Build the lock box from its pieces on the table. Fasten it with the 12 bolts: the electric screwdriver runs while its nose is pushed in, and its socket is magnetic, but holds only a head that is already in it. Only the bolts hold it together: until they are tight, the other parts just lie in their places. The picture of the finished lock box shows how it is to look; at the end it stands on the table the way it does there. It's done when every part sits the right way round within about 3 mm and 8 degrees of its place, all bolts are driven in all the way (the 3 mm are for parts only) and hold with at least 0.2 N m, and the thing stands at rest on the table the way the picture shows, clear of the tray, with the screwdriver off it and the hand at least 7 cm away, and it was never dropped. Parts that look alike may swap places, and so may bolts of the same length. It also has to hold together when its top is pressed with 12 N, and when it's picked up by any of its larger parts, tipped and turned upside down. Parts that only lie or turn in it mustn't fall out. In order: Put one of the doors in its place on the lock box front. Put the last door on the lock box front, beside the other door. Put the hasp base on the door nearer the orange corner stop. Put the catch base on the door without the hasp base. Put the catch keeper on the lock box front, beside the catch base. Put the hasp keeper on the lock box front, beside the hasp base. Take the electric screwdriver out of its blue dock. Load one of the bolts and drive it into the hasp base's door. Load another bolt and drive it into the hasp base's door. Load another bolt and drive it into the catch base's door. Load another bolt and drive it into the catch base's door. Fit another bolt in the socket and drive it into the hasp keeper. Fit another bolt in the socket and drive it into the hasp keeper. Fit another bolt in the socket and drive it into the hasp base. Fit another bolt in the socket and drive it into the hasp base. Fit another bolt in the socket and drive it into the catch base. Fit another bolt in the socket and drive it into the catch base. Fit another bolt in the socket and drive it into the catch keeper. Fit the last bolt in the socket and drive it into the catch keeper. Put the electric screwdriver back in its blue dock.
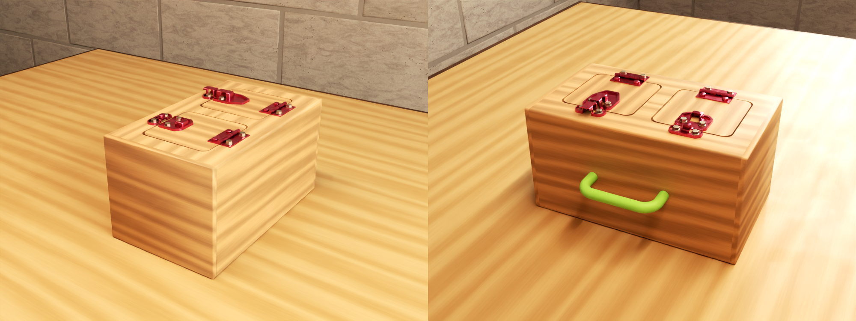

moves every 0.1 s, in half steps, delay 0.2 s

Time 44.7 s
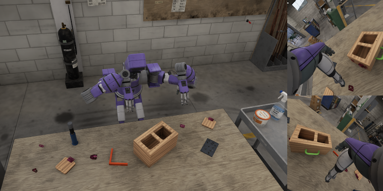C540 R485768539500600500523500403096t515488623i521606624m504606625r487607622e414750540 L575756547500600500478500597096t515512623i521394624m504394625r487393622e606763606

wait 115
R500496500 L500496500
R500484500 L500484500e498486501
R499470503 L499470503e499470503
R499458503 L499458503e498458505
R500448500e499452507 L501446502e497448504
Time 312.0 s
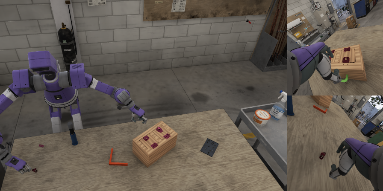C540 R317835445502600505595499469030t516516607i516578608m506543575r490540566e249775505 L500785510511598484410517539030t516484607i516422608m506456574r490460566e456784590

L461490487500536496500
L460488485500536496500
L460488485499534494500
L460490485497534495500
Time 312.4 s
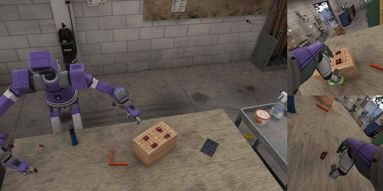C540 R318837445501600506596501471030t516516607i516578608m506543575r490540566e250776505 L491783507510598481424520562030t516484607i516422608m506456574r490460566e455785592

L460490485498536496500
L460490485498536496500
L460490485496536495500
L460490485496536495500
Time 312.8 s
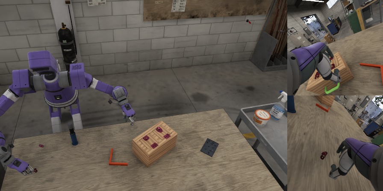C540 R318837445501600505596501471030t516516607i516578608m506543575r490540566e250775505 L482781504509597478444524580030t516484607i516422608m506456574r490460566e455785593

L460488485496536495500
L460488485496536497500
L463488486496534497500
L461488487496536497500
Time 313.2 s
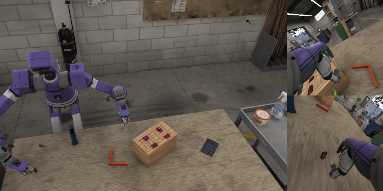C540 R318837445501600505596501471030t516516607i516578608m506543575r490540566e250775505 L473778501506596473468528591030t516484607i516422608m506456574r490460566e455785593

L461490487495536498500
L461490487495536498500
L463490486495534498500
L468490488495528498500
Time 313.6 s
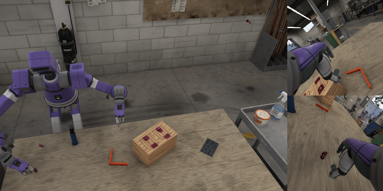C540 R318837445501600505596501471030t516516607i516578608m506543575r490540566e250775505 L464776498500595469494531595030t516484607i516422608m506456574r490460566e455784592

L474492492497522499500
L482496495497516499500
L489498496497512499500
hold
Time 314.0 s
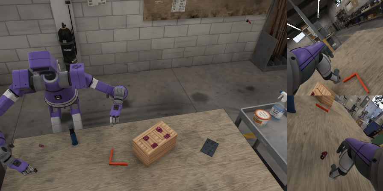C540 R318837445501600505596501471030t516516607i516578608m506543575r490540566e250775505 L458774495495594467514533593030t516484607i516422608m506456574r490460566e456783590

hold
L500500500
hold
hold
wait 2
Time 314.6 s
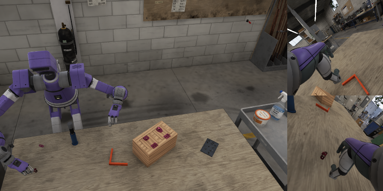C540 R318837445501600505596501471030t516516607i516578608m506543575r490540566e250775505 L457774495494594466517534592030t516484607i516422608m506456574r490460566e456783589

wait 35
R504502503e497494499
R505506506
R510512513
R516518519
R520522524
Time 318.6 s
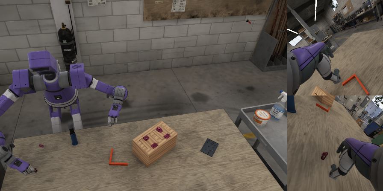C540 R319838446501600505596501471030t516516607i516578608m506543575r490540566e250775505 L457774495494594466517534592030t516484607i516422608m506456574r490460566e456783589

R521524526
R519526522
R513522514
R507520510
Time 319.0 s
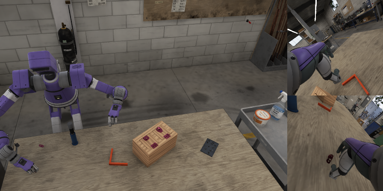C540 R323843451501600505596501471030t516516607i516578608m506543575r490540566e250778506 L457774495494594466517534592030t516484607i516422608m506456574r490460566e456783589

R503518505
R500514500
R499510498
hold
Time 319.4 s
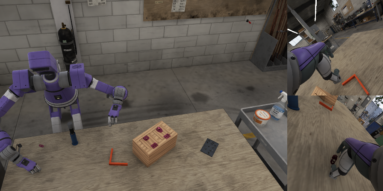C540 R324847453501600506596501471030t516516607i516578608m506543575r490540566e251779506 L457774495494594466517534592030t516484607i516422608m506456574r490460566e456783589

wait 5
R500502500
hold
hold
R500502500
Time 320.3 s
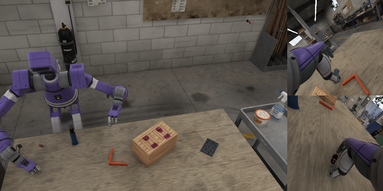C540 R324848453501600505596501471030t516516607i516578608m506543575r490540566e251780506 L457774495494594466517534592030t516484607i516422608m506456574r490460566e456783589

R500504500
hold
hold
hold
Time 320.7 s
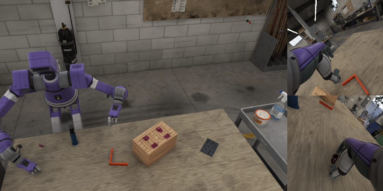C540 R324849453501600505596501471030t516516607i516578608m506543575r490540566e251780506 L457774495494594466517534592030t516484607i516422608m506456574r490460566e456783589

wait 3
Re501520513
hold
hold
R500500500
hold
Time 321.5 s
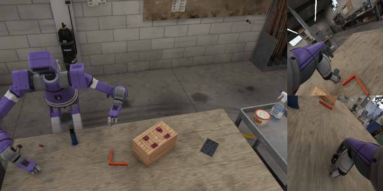C540 R324849453501600506596501471030t516516607i516578608m506543575r490540566e252783508 L457774495494594466517534592030t516484607i516422608m506456574r490460566e456783589

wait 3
Rt500502499i500497499
Rt501504499i501496500
Ri501495500
Rt501505500i501495500
Ri500495500
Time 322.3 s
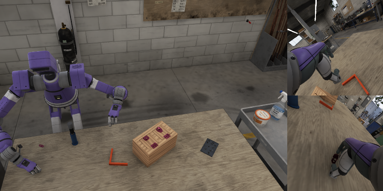C540 R324849453501600505596501471025t516519606i517574608m506543575r490540566e252783508 L457774495494594466517534592030t516484607i516422608m506456574r490460566e456783589

Ri500499500
Rt500498500i500499500
Rt500500499i501497499m500500498r500500499
R500502500m500500497r500500497
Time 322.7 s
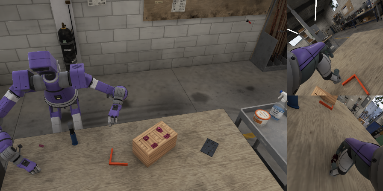C540 R324849453501600505596501471021t517521607i517572608m506543575r490540566e252783508 L457774495494594466517534592030t516484607i516422608m506456574r490460566e456783589

Rt500502499i501496499m500500497
R500504500t500503499i500496499m500500497r500500497
Rm500500497r500500497
R500502500m500500497
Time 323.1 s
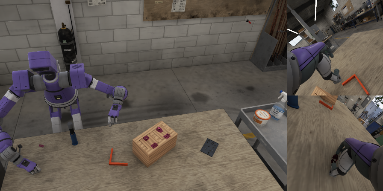C540 R324849453501600505596500471022t517521606i517571608m506543571r490540563e252783508 L457774495494594466517534592030t516484607i516422608m506456574r490460566e456783589

Rm500500497r500501498
Rr500501498
Rm500501498
hold
hold
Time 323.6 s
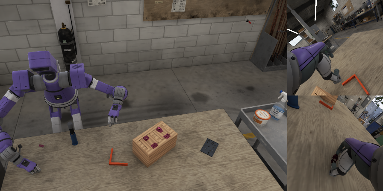C540 R324849453501600505596501471022t517521607i517571608m506544567r490541559e252783508 L457774495494594466517534592030t516484607i516422608m506456574r490460566e456783589

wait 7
Re519558531
hold
R496504502500502500500t500503499
Ri500497500
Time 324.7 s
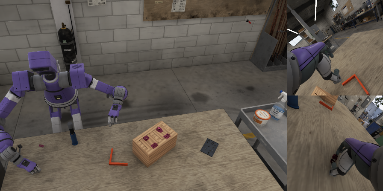C540 R324849453502600505596500471019t517523605i517569607m506545567r490541559e254790511 L457774495494594466517534592030t516484607i516422608m506456574r490460566e456783589

hold
R500496500t500501500
R500488500i500498500
R505474497500498500500t500500501i499503501m500499507r500499506
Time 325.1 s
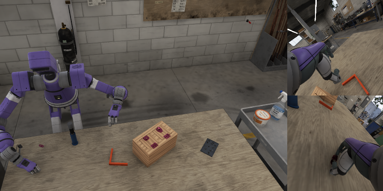C540 R324848453501600505596500471016t517525605i517566607m506545567r490541559e254790512 L457774495494594466517534592030t516484607i516422608m506456574r490460566e456783589

R515460493500494500500m500499508
R498506501500500500500r500499506
hold
hold
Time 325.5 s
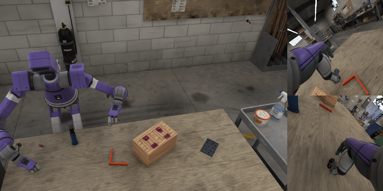C540 R325845452501600505596500472016t517525606i517569608m506543574r490540565e254789511 L457774495494594466517534592030t516484607i516422608m506456574r490460566e456783589

hold
hold
hold
hold
hold
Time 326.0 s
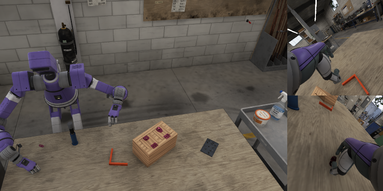C540 R324847453501600505596500471017t517525606i517569608m506543574r490540566e254789511 L457774495494594466517534592030t516484607i516422608m506456574r490460566e456783589

Rt500498500i500502500
R498496496t499492501i499508500
R496488491498500501500t498491501i499509500
R492476484t499493501
R489466476496500502500t500497500
R487462473
R486464475496500500500
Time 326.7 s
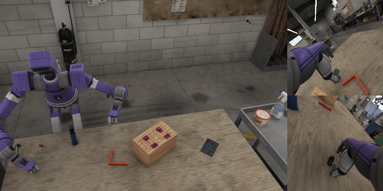C540 R323843450501600504596500471030t516516607i516578608m506544575r490540566e253787510 L457774495494594466517534592030t516484607i516422608m506456574r490460566e456783589

R489472481496500500500
R493478485496500502500
hold
R501496497
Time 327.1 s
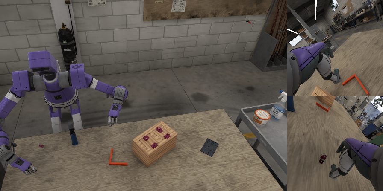C540 R320836445500600501596500471030t516516607i516578608m506544575r490540566e253785508 L457774495494594466517534592030t516484607i516422608m506456574r490460566e456783589

hold
R500500500
hold
hold
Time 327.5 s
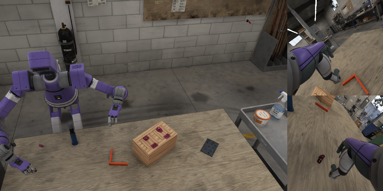C540 R320835444500600500596500471030t516516607i516578608m506544575r490540566e253785508 L457774495494594466517534592030t516484607i516422608m506456574r490460566e456783589

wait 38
R502504504
R502510510502500499500
R504518518504498498500
R505526524504498498500
R506530528504498500500
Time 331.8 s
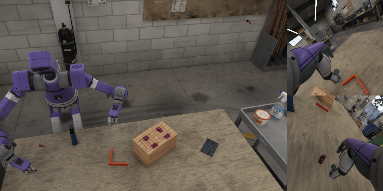C540 R321837446500600501596500471030t516516607i516578608m506544575r490540566e253786509 L457774495494594466517534592030t516484607i516422608m506456574r490460566e456783589

R506532528504498500500
R507530523504498498500
R504526514
R501522506502500499500
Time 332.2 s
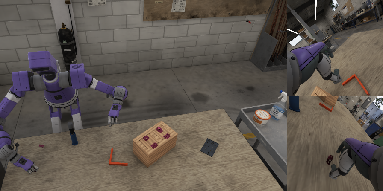C540 R322844452501600504596500473030t516516607i516578608m506544575r490540566e252788512 L457774495494594466517534592030t516484607i516422608m506456574r490460566e456783589

R501518502
R500512500
R500508500
hold
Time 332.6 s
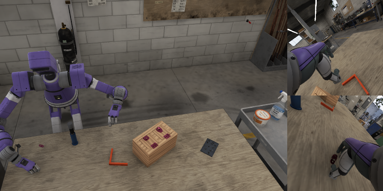C540 R322848453501600505596500473030t516516607i516578608m506544575r490540566e253790512 L457774495494594466517534592030t516484607i516422608m506456574r490460566e456783589

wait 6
R500502500
R500504500
hold
R500502500
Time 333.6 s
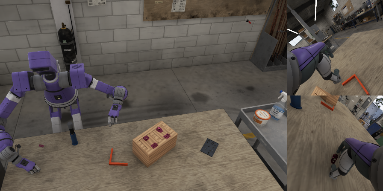C540 R322848453501600505596500473030t516516607i516578608m506544575r490540566e253790512 L457774495494594466517534592030t516484607i516422608m506456574r490460566e456783589

R500502500
hold
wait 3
Re504510505
hold
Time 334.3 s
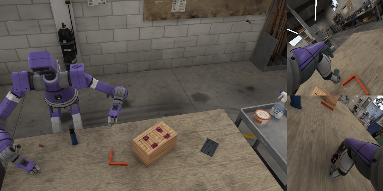C540 R322849453501600505596500473030t516516607i516578608m506544575r490540566e253790512 L457774495494594466517534592030t516484607i516422608m506456574r490460566e456783589

R500502500
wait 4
Rt499499500
Rt500502500i500498500
Rt501505500i501495500
hold
Rt501505500i501495500
